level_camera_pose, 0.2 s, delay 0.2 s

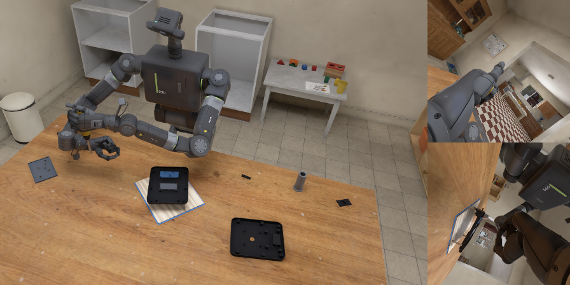R -355 983 1026, 77 20 -61, 62 -1 78, 0, tips 17 40 106, 19 52 108, 6 45 63, -10 43 56, -22 42 51. L -495 733 1023, -85 -12 52, 50 17 85, 0, tips 66 -95 79, 22 -43 78, 5 -39 76, -11 -39 75, -29 -46 75. Base. Camera 1126, 5 65 76, 100 -7 0
R411746506577520439562499578000t500500500i500500500m500500500r500500500l500500500 L376683506415488552550517585000t500500500i500500500m500500500r500500500l500500500 B500500500

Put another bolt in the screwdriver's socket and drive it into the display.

R412746506577520439562499578000t503519488i505480482l501500500 L376683506415489552550517585000t499499501i500500496m500499495r500499496l500500498
